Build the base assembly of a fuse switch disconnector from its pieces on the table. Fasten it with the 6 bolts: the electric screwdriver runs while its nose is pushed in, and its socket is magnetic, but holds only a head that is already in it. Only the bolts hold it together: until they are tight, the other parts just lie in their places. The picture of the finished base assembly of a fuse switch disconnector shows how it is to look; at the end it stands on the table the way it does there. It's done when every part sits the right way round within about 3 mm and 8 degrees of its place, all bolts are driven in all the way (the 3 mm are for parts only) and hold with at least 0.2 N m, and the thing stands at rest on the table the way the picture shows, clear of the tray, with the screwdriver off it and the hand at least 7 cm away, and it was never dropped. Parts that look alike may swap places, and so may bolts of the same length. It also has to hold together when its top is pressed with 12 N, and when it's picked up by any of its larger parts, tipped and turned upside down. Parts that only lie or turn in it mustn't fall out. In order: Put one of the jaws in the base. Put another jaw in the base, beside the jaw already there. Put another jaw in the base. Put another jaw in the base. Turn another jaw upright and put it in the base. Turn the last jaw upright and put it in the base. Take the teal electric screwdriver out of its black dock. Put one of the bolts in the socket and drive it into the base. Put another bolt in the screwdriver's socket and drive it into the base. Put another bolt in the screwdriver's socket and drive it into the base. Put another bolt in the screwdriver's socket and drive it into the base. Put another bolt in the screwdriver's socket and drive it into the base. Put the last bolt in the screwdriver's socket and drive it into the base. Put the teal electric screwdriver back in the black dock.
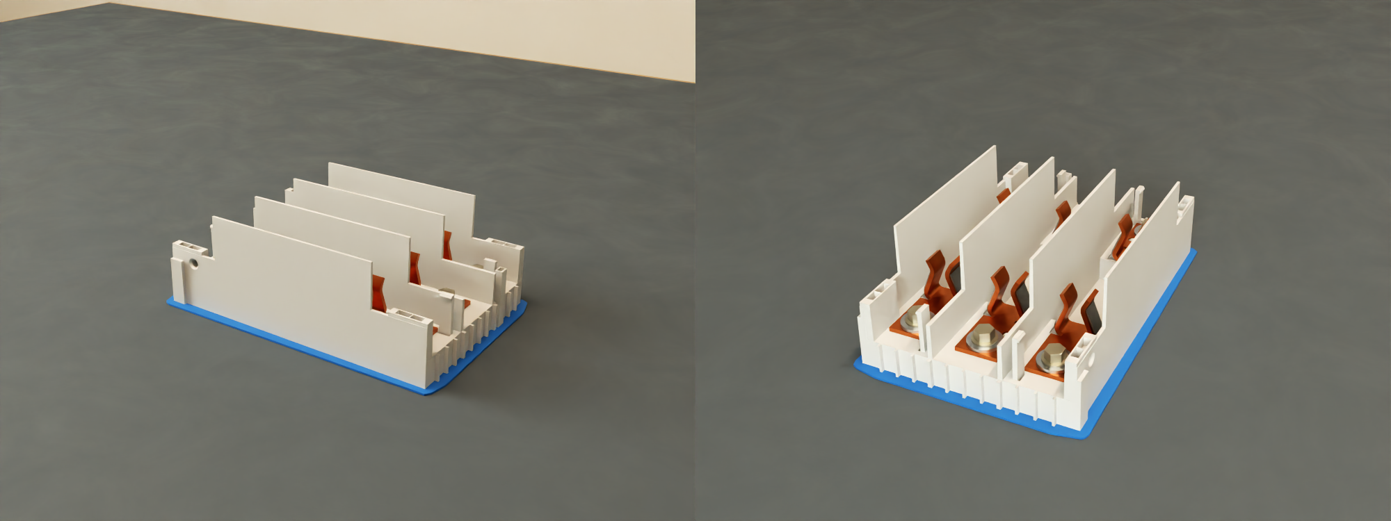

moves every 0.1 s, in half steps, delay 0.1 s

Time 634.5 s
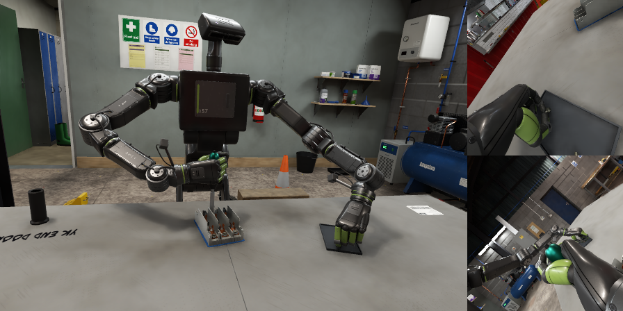C514 R495555466556492583581486444000t535564603i520538568m505537568r491533563l478531561e387539474 L583606426500600501565499576000t518460605i519445607m506456564r490459558l479459552e581544513

Lm500499499r500499499
Lr499498499
Rm500507487
Rr498510490 Lt500496499
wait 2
Ri500509490 Lt500496498
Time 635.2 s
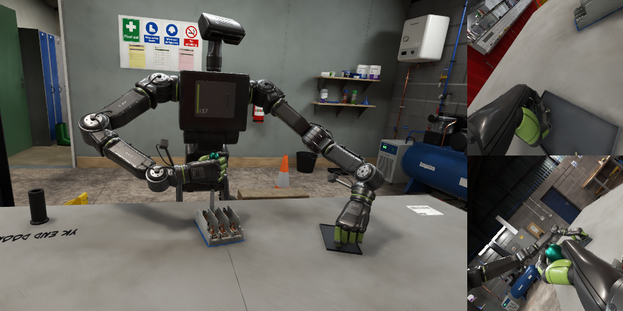C514 R495555466556492583581486444000t535564603i520538568m505537568r490532563l478531561e387539474 L583606426500600501565499576000t518460605i519445607m506455563r490457556l478458551e581544513

hold
Rm501508487
hold
hold
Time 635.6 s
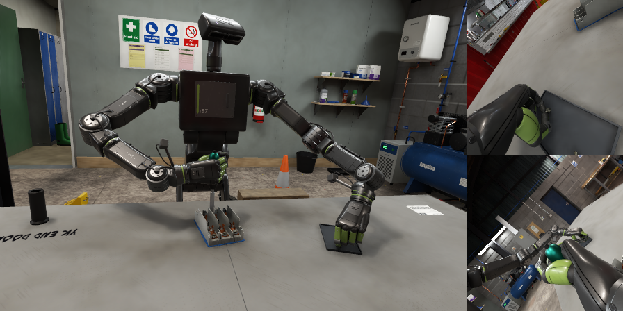C514 R495555466556492583581486444000t535564603i520538568m506537568r490532563l478531561e387539474 L583606426500600501565499576000t518460605i519445607m506455563r490457556l478458551e581544513

Rr499511490 L498498502
L498494502
L498486502i501505497
Ri501509489 L500478502
L500474502498500502500
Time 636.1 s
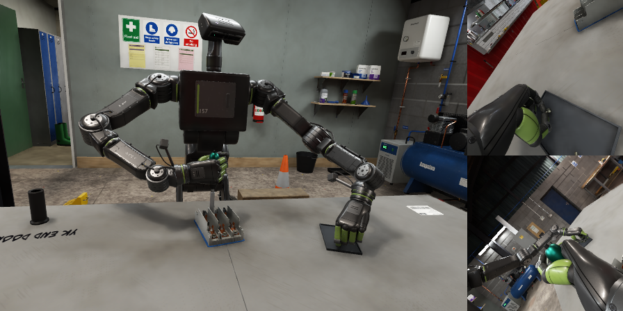C514 R495555466556492583581486444000t535564603i520538568m506537568r491533563l478531561e387539474 L583605426500600501565499576000t518460605i519445607m506455563r490457556l478458551e581544514

Rm500507487 L498476502
L498482502
hold
Rl499510486
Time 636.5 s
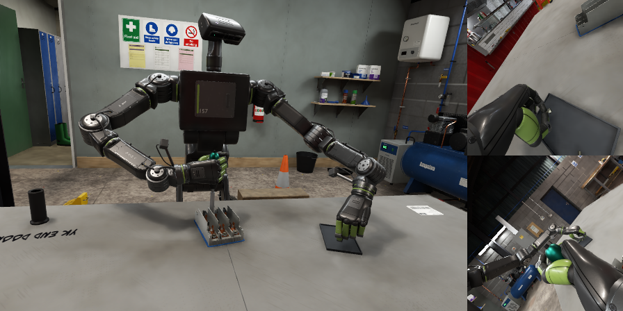C514 R495555466556492583581486444000t535564603i520538568m506537568r491533563l478531561e387539474 L583601426499600500565500576000t518460605i519445607m506455562r490457556l478458551e583543515

hold
Rr499511490
hold
Ri501509490
hold
R498494502 L500496502t501493497i502508495m500500501r500500501
R500486502 L500490502t502487493i503514491m500500502l501501501
R500476502m499508487l500510487 L496480504t502483489i503517488m500500501
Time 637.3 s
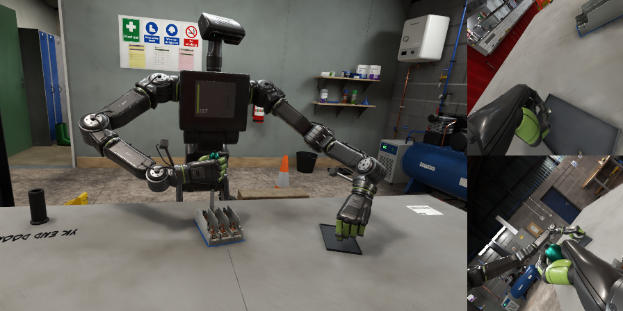C514 R495555466556492583581486444000t535564603i520538568m506537568r491532563l478531560e387539474 L583600426499600500565500576000t518460605i519445607m506455563r490457556l478458551e583543515

R500462502 L491472507503498506500i503517488
R504450500 L485470513507496517500t503482489m500500499r500500499l500500499
R518442504 L478468520510490527500
R533442507 L469470527513486537500i504517487
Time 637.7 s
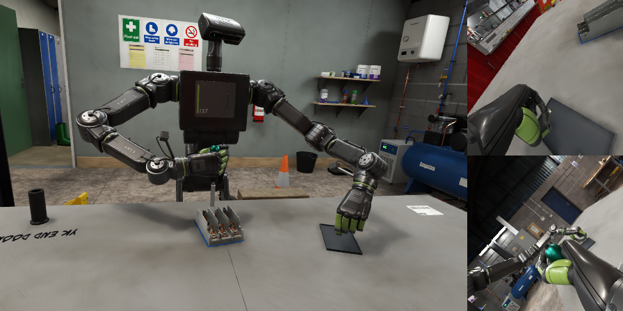C514 R496546466556492583581486444000t535564603i520538568m505537568r491533563l478531561e385534472 L581595427491600503563503578000t518459606i519446607m506455563r490457557l478459551e585542516

R553446511 L465472531516484546500
R567452510m500508487 L461476533518482550500
R575456511 L459480534517482552500
R579458511 L459480536517482552500
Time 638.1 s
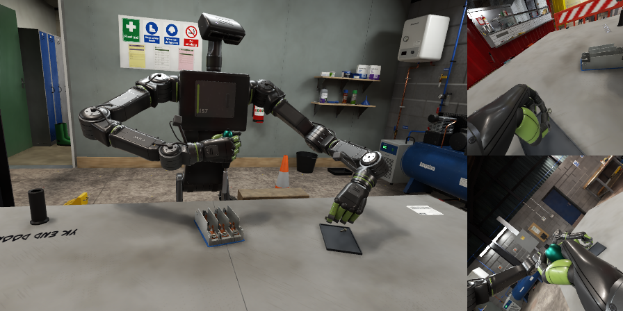C514 R508536467555492583582486444000t535564603i520538568m505537568r491533563l478531561e394532467 L572589434457590511549513586000t518459606i519446608m506455563r490457556l478459551e585546521

R581460511 L458482538517482552500
R585462512 L454484540519482552500
R585462512m501508487r499511491 L452484540519482552500e497536550
R581464509 L454484540517482552500
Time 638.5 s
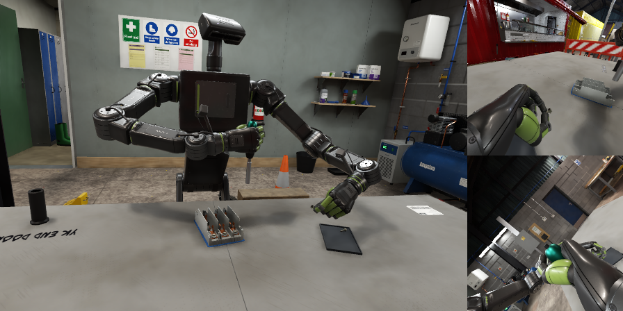C514 R524529469555492583582486444000t535564603i520538568m505537568r491533563l478531561e406531462 L563585441428568513533517593000t518459606i519446608m506455563r490457556l478459551e585552528

R572468509 L454482540517480552500
R558472507 L450482542517480552500
R538478505500504502500 L450482542517482552500
R522484506 L450482540517484552500
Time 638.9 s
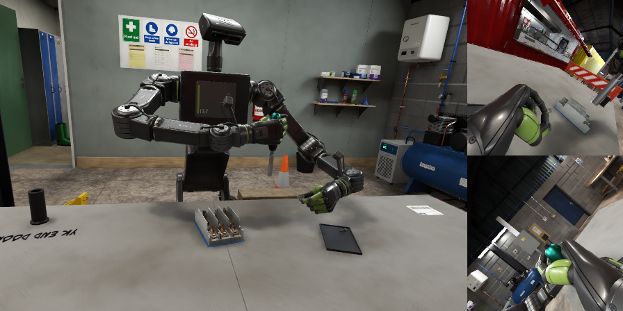C514 R541522471555492583582486444000t535564603i520538568m506537568r491533563l478531561e420528460 L553581449406534508513513598000t518459606i519446608m506455563r490457556l478459551e583561542

L451480536516484546500
R500496502 L451476530513486537500
Rm500508487 L454472520508492527500e484514539
L459472512505496514500
